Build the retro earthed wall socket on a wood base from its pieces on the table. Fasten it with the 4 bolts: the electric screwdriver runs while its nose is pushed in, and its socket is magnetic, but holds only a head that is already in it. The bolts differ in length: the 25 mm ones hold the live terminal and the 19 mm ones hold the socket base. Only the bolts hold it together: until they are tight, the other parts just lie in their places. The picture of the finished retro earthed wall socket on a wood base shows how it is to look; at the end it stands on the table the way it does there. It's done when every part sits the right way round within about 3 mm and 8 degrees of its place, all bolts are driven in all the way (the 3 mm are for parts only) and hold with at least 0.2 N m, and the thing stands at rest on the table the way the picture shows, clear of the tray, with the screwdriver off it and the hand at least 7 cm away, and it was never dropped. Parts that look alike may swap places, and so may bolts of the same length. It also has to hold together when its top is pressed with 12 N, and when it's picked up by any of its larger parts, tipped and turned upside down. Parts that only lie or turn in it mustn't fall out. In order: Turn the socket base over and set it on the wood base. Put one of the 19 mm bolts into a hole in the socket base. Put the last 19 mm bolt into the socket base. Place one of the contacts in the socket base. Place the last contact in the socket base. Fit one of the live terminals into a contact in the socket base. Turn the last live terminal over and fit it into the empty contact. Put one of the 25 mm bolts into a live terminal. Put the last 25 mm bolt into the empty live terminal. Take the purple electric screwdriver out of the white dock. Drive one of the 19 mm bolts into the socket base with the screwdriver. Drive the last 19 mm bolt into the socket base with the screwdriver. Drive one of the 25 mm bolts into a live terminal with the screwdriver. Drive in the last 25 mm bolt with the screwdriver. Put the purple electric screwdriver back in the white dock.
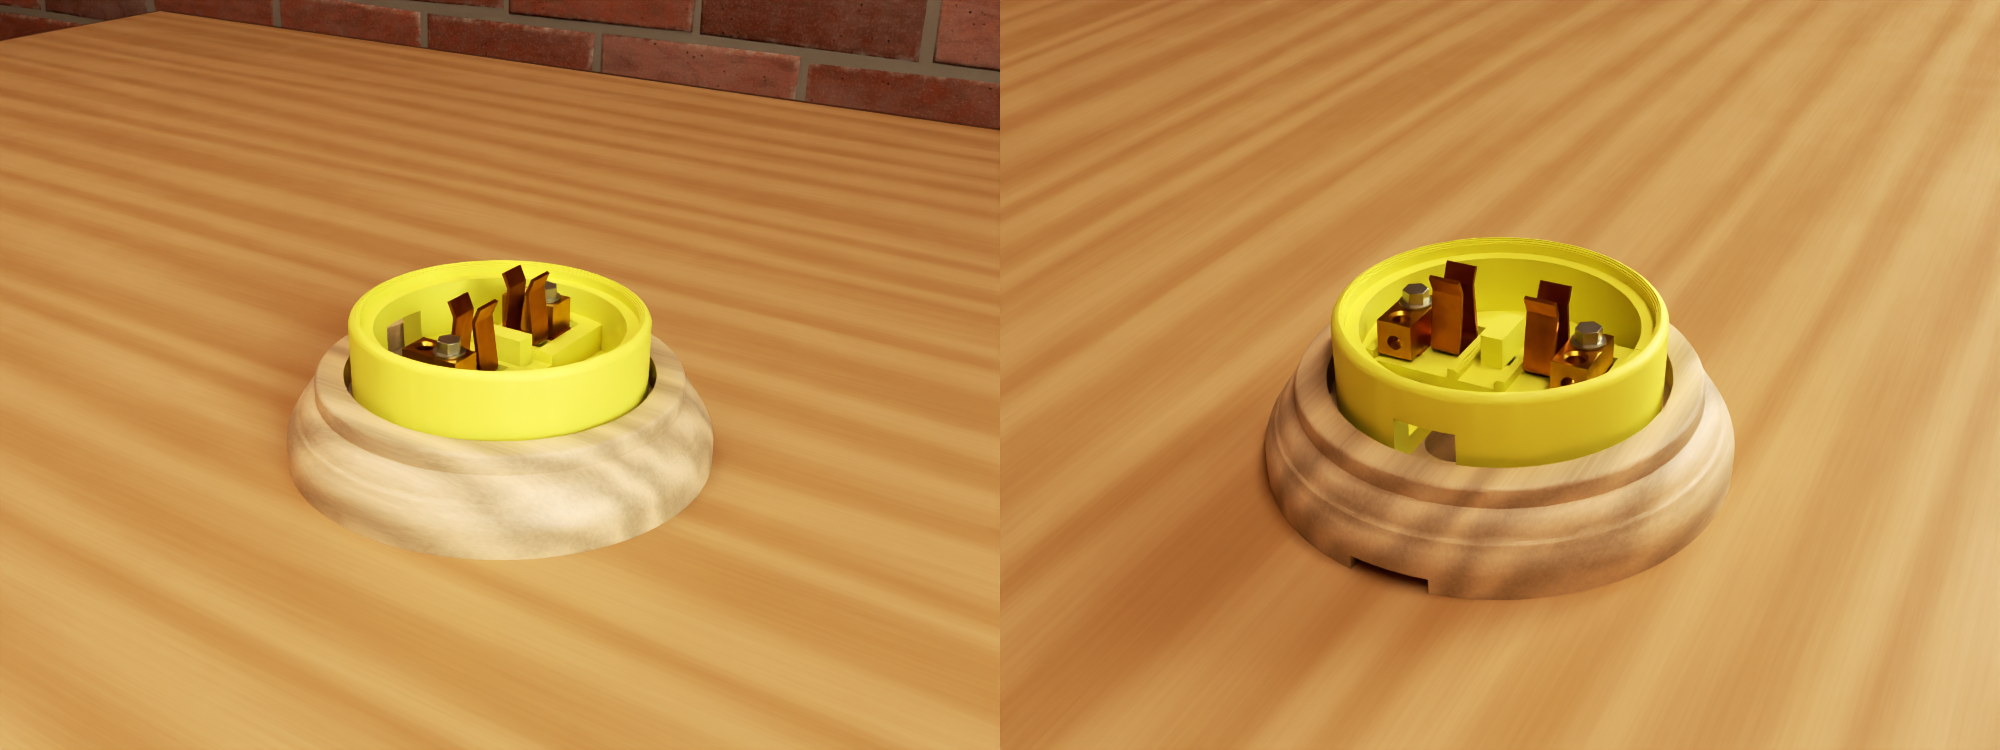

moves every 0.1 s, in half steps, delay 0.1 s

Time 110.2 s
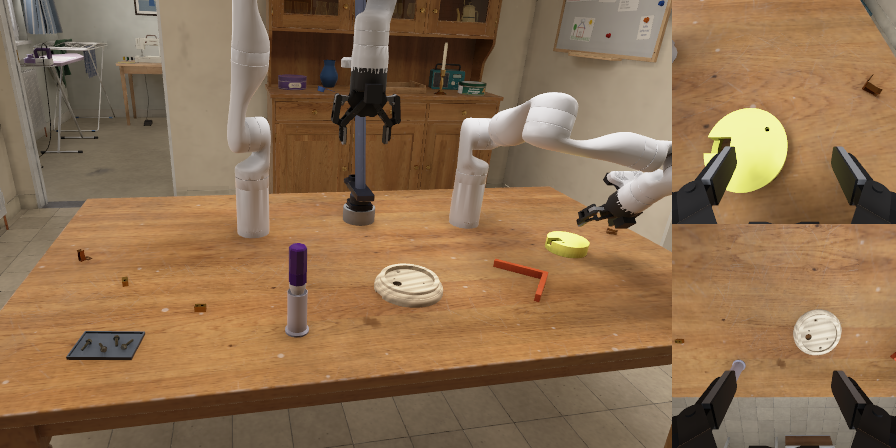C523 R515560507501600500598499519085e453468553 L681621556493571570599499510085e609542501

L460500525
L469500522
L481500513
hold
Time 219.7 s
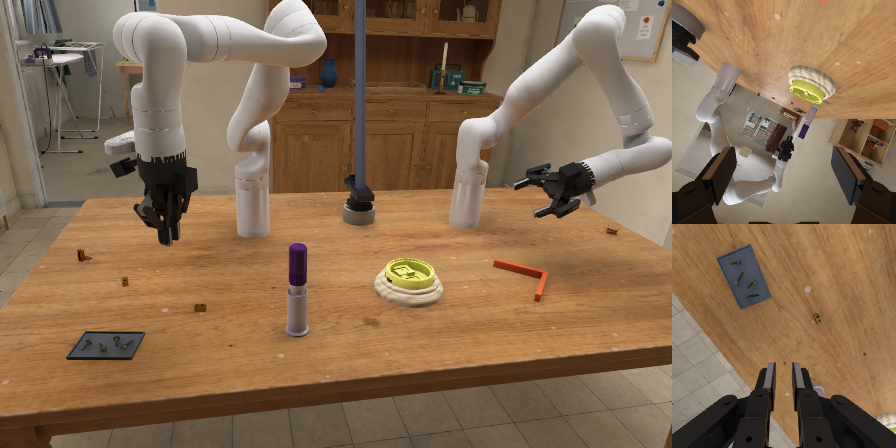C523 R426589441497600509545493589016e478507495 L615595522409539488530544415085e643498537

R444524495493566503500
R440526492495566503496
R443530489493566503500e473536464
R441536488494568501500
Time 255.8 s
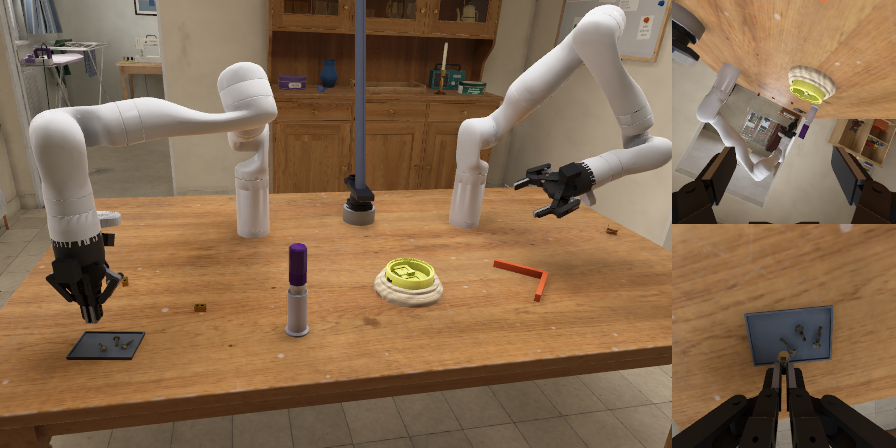C523 R397621433503600499600497505004e460528476 L615595522409539488530544415085e643498537

R575444533499436494500e513386566
R575442535499434494500e501386576
R579444534499432494500
R579450534497432493500
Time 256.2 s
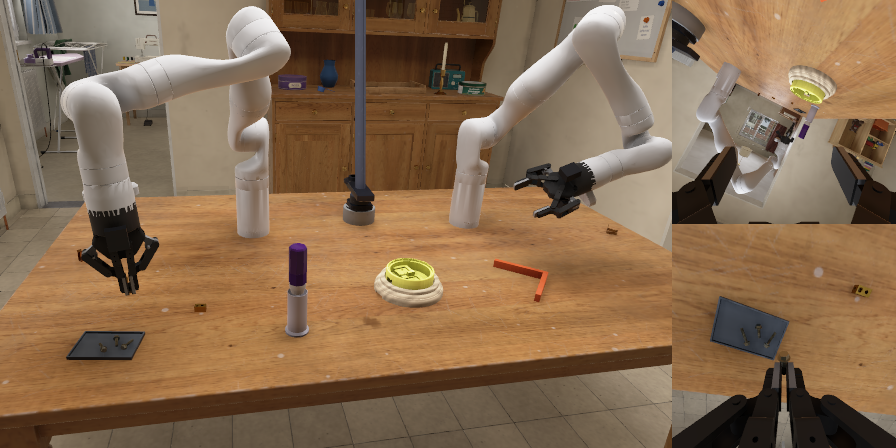C523 R413610440508600500586493551004e463506491 L615595522409539488530544415085e643499537

R577454534497434493500
R575458535497436493500
R577458534497434493500
R575462531497434495500
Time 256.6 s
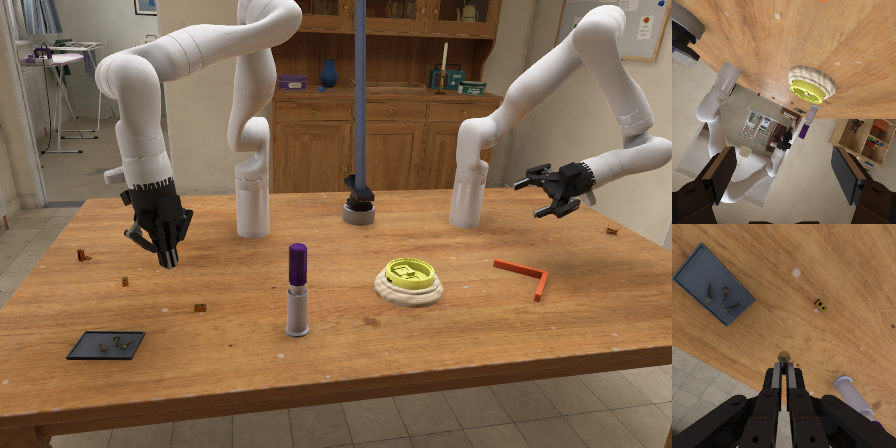C523 R429601447512599502552492585004e466494503 L615595522409539488530544415085e643499537

R576462529495434495500
R574464529495434493500
R574466529495434493500
R573470531495434493500
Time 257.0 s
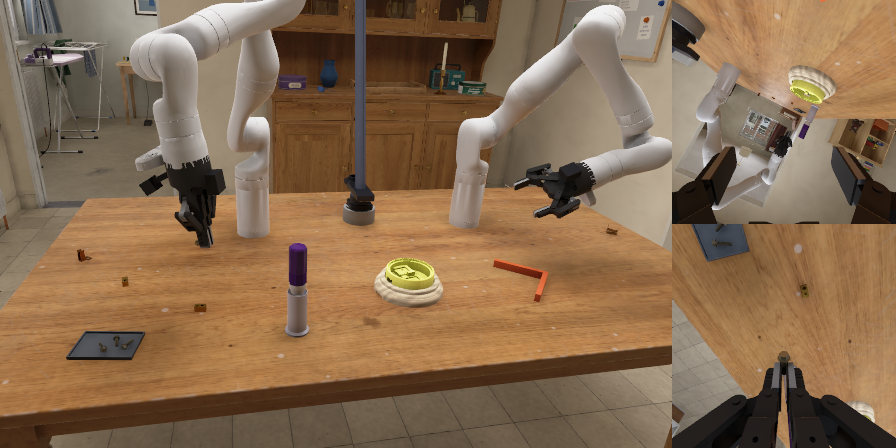C523 R445593454515599505505494600004e467485515 L615595522409539488530544415085e643498537

R573470533495434493500
R571470535495436493500
R575470535493436493500
R571470535493436493500
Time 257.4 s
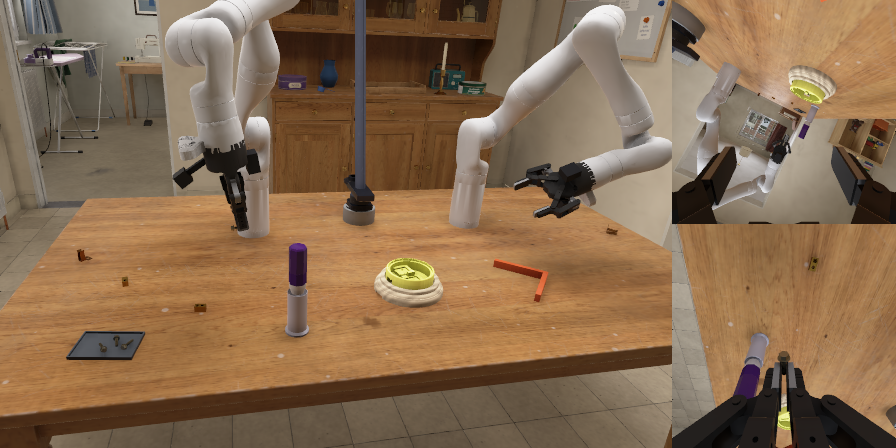C523 R463586462517598508453501588004e467479526 L615595522409539488530544415085e643498537

R571472533493434493500
R572474529493434493500
R574476527491434492500
R574478529491434492500
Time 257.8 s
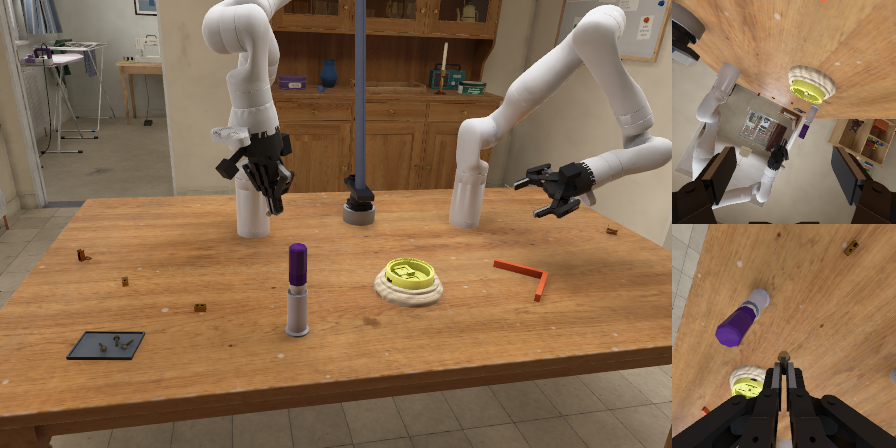C523 R476581468517598510421508561004e466476533 L615595522409539488530544415085e643498537

R573482531494436491500e506494522 L498498500498500500496
R571482531494436491500 L487492491498502500500
R572482529491434492500 L475484481496506499486
R572482529489434492500 L456472467494512501500
